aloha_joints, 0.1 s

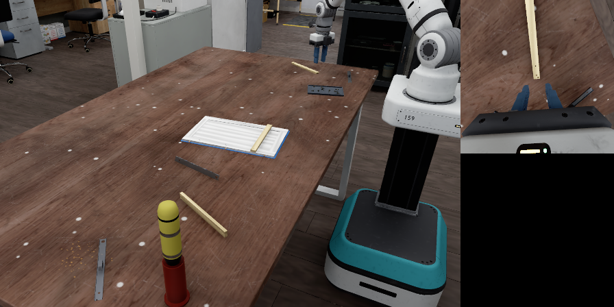R joints 129 46 88 0 46 -6, -320 -470 69, 0 0 -100, -84 55 0, 34. Torso joints 463. Base. Camera 1450 -62 603, -77 -38 -51, -44 90 0
[2.252, 0.803, 1.541, -0.005, 0.806, -0.104, 0.30, 0.463, 0.000, 0.000, 0.000]

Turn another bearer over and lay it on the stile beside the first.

[2.252, 0.805, 1.542, -0.004, 0.804, -0.104, 0.30, 0.463, 0.000, 0.000, 0.000]
